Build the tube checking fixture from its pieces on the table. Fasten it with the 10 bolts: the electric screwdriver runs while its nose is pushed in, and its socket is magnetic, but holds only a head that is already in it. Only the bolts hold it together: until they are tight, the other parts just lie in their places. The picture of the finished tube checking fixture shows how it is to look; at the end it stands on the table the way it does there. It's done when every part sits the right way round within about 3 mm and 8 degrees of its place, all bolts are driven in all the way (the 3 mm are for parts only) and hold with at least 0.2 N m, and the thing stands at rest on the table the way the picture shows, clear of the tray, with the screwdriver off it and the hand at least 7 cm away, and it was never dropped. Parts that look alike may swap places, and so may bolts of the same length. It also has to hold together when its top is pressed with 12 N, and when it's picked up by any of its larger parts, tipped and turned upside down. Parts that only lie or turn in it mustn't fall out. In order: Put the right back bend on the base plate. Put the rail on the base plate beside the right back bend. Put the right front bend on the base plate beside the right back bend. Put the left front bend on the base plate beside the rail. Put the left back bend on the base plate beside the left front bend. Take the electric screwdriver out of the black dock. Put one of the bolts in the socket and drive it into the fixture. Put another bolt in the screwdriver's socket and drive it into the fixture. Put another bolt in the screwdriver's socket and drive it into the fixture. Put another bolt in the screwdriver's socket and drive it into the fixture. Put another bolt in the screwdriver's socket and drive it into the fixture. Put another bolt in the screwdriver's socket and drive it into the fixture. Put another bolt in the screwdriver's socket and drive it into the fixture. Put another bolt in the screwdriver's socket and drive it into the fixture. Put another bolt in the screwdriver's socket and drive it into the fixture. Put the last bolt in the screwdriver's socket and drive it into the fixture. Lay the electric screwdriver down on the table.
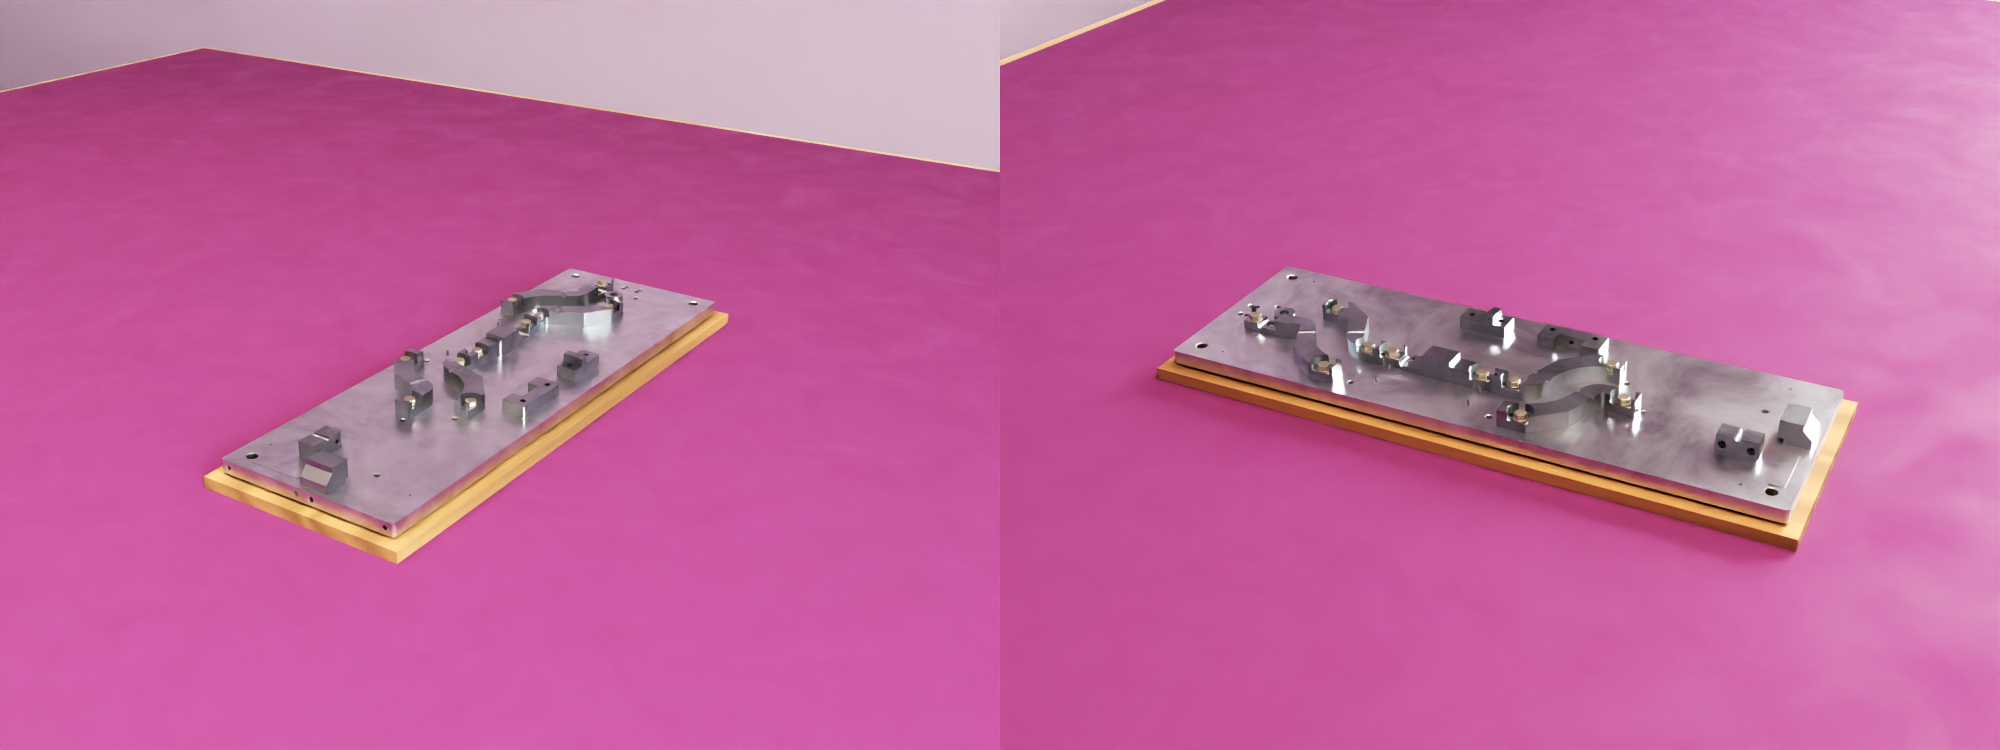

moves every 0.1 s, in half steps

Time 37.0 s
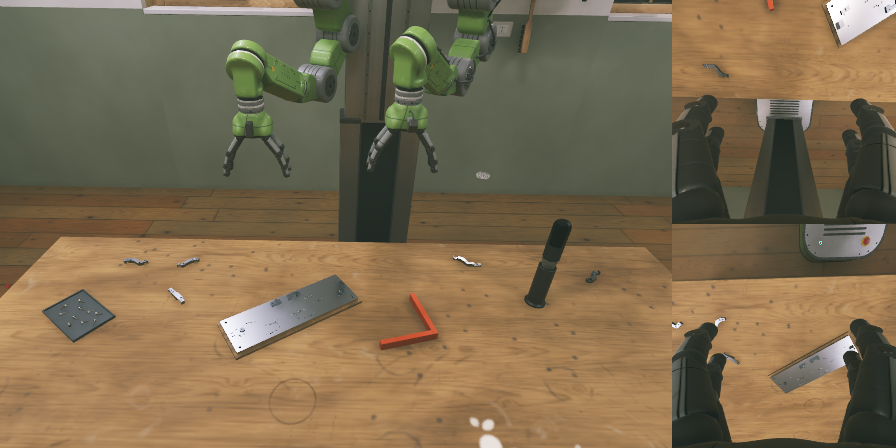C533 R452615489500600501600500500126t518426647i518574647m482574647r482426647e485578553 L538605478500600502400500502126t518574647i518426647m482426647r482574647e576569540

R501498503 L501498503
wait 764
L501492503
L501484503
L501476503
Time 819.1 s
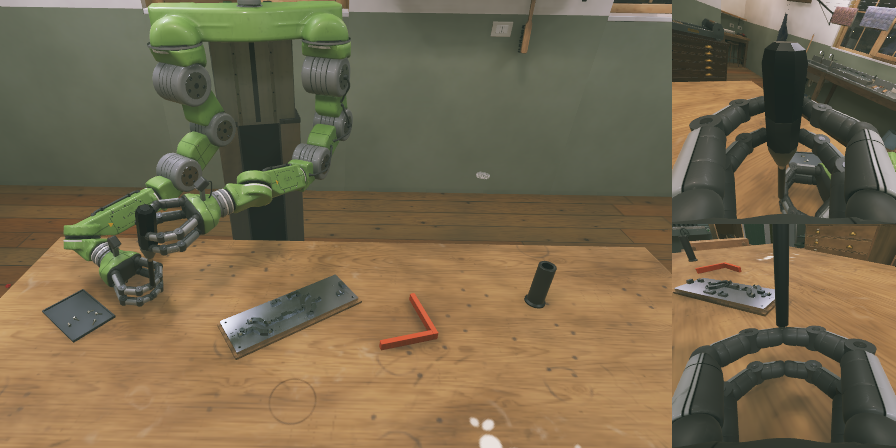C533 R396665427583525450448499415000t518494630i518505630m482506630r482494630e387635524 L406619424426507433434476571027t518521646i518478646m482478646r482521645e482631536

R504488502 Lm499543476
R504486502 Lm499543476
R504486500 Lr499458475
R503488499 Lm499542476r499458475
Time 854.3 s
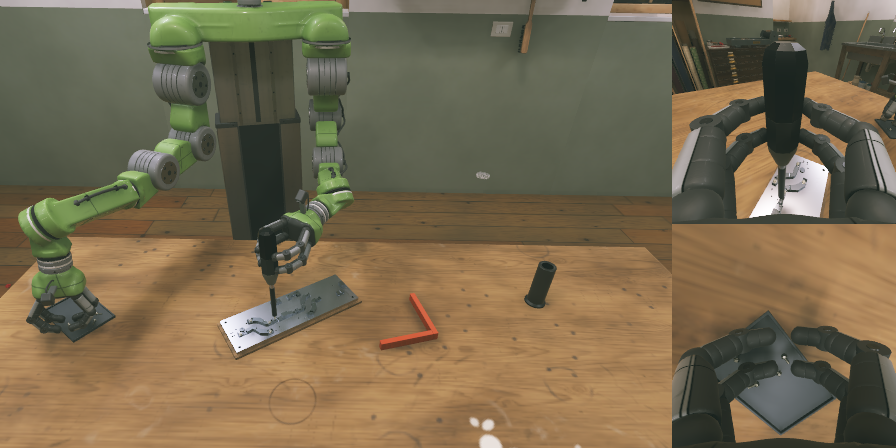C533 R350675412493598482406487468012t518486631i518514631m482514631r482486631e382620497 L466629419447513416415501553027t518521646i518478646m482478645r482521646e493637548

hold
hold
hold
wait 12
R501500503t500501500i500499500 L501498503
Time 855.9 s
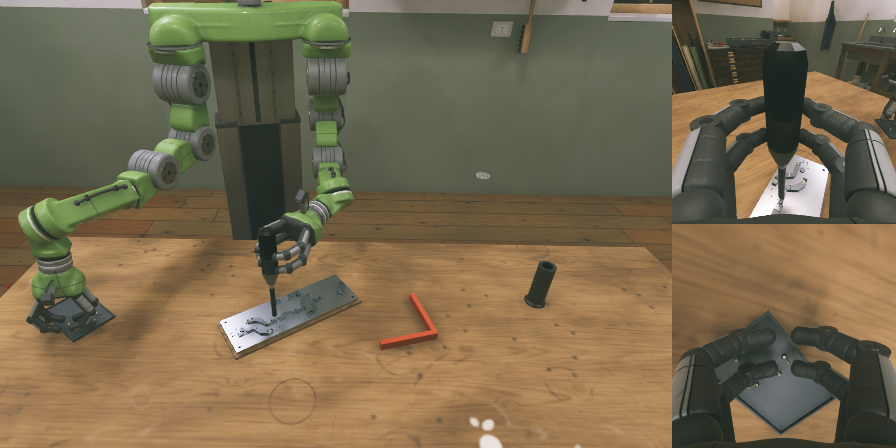C533 R350675412493598482406487468012t518486631i518514631m482514631r482486631e382620497 L466629419447513416415501553027t518521646i518478646m482478645r482521646e493637548

R498504504500502500500 L502500501
R498508504 L502504501
R498508504499502502500 L501506503
R498508504499502502500 L503508503
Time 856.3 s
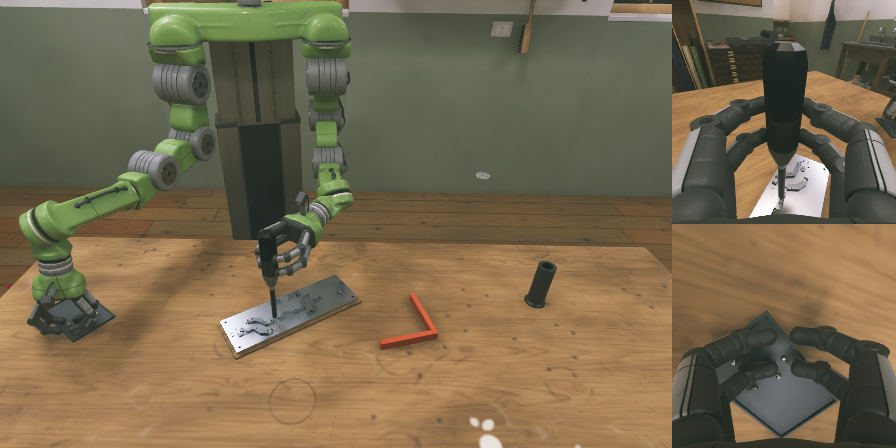C533 R350677412492598482406487469011t518487631i518513631m482514631r482486631e382620497 L466631419447513416415501553027t518521646i518478646m482478645r482521646e493637548

R498506504 L502508505
R501504503 L500506504500500500500
L501504503
hold
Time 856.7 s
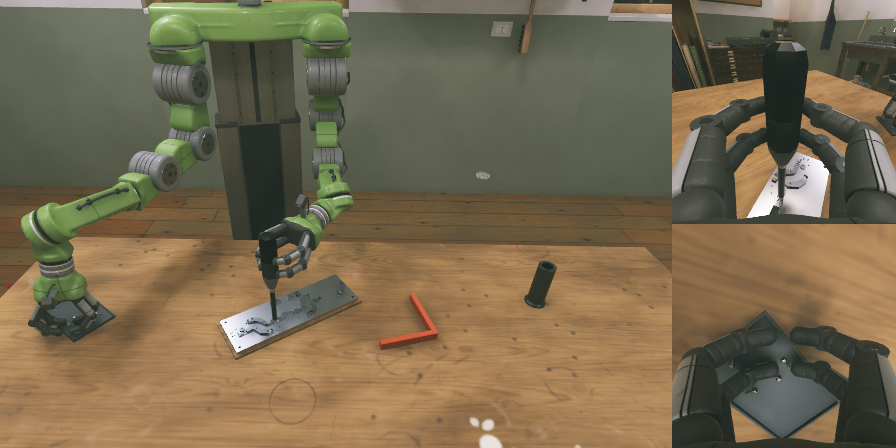C533 R350678412492598482406486469011t518487631i518513631m482514631r482487630e382621497 L466632419447513416415501553027t518521646i518478646m482478645r482521646e493638548

Rr500500501
Rt500502500i500498500m500498500r500501501
Rt500505500i500495500m500495500r500504501
Rr500504501
Rt500504500i500495500m500495500r500504501
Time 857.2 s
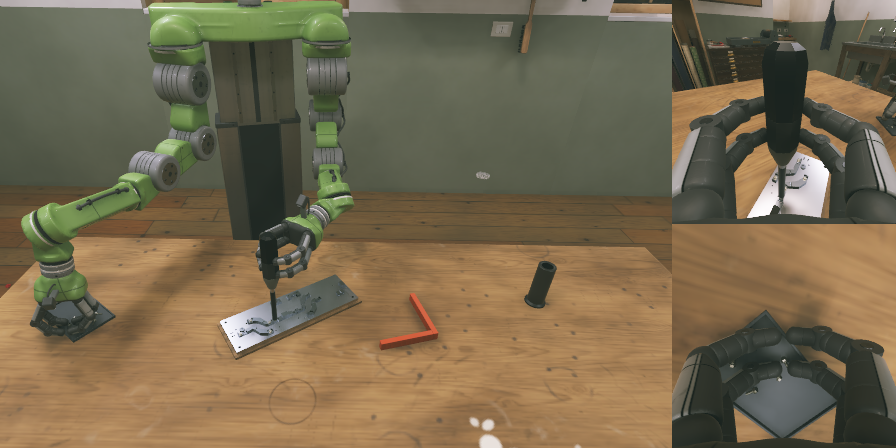C533 R350678412492598482406486469002t518491631i518509631m482510631r482491630e382621497 L466632419447513416415501553027t518521646i518478646m482478645r482521646e493638548

R500500500500500500500t500504500i500495500m500495500r500504501
Rt500504500i500495500m500495500r500504501
R499498502t500500499i500499499m500499499r500501500
Rt500502498i500495497m500495497r500504498
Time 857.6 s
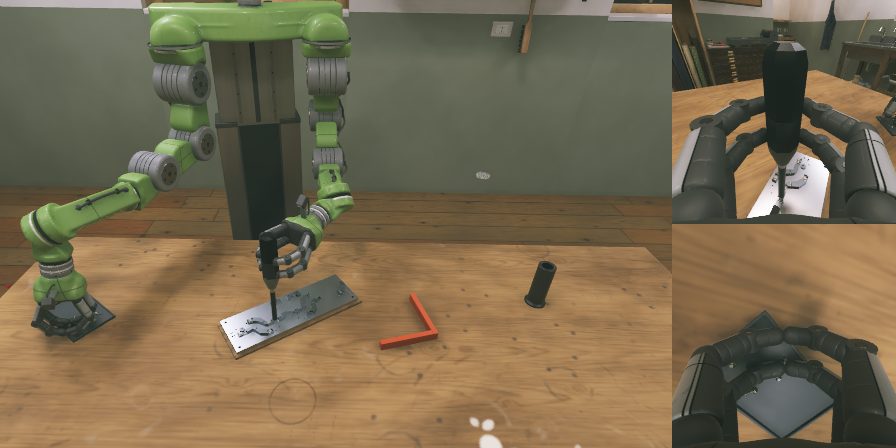C533 R350678412492598482406486469000t518493631i518507631m482507631r482493631e382621497 L466632419447513416415501553027t518521646i518478646m482478645r482521646e493638548

hold
hold
L501502503
R502496501
